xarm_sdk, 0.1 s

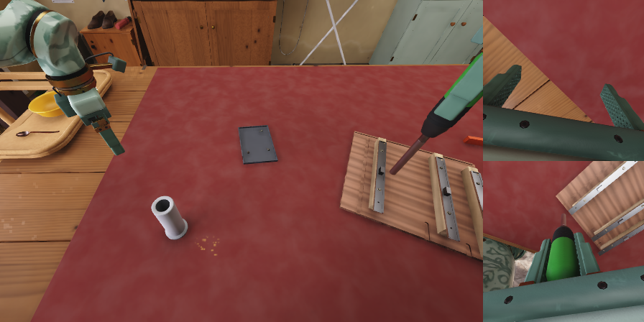R 400 -300 1056, 0 0 -100, 50 -87 0, 30. L 613 245 874, 0 0 -100, -87 -49 0, 110. Base. Head -8 50. Camera 219 -10 1205, 63 -9 -77, -13 -99 0
right.set_servo_cartesian([400.2, -300.0, 1056.5, -179.8, 0.0, 29.7])
right.set_gripper_position(232)
left.set_servo_cartesian([613.4, 244.6, 874.3, -180.0, -0.2, -60.4])
left.set_gripper_position(850)
base.move(0.0, 0.0, 0.0)
head.move(-7.6, 50.1)

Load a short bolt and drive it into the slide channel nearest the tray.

right.set_servo_cartesian([399.4, -300.3, 1057.5, -179.8, 0.0, 29.7])
right.set_gripper_position(155)
left.set_servo_cartesian([613.0, 243.9, 875.0, -179.9, -0.1, -60.4])
base.move(1.1, -7.3, -5.4)
head.move(-7.5, 50.1)
